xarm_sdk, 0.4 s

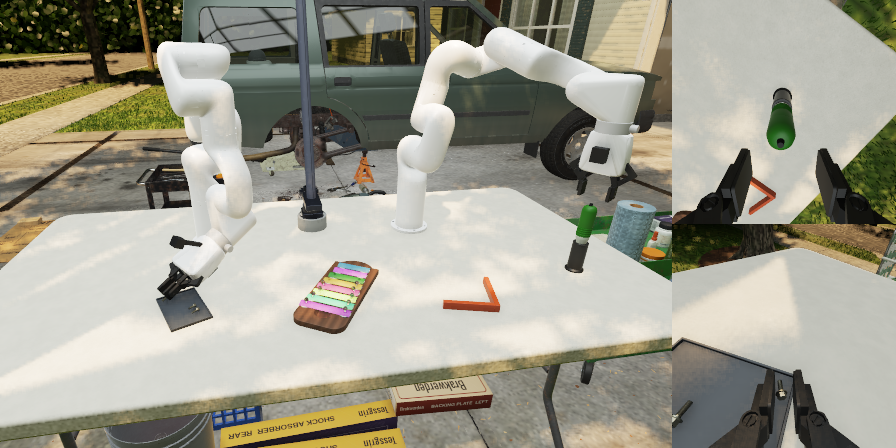R 368 -400 791, 53 -71 -45, -76 -64 12, 17. L 424 694 999, 0 0 -100, 87 50 0, 60. Camera 1308 -144 1360, -90 16 -41, 17 99 0
right.set_servo_cartesian([368.4, -400.5, 790.6, 165.1, -62.0, -36.5])
right.set_gripper_position(161)
left.set_servo_cartesian([424.5, 694.3, 999.1, 180.0, 0.0, 119.7])
left.set_gripper_position(571)

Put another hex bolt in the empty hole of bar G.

right.set_servo_cartesian([363.7, -392.4, 802.1, 165.2, -61.9, -36.6])
left.set_servo_cartesian([424.4, 694.4, 999.1, 180.0, 0.0, 119.7])
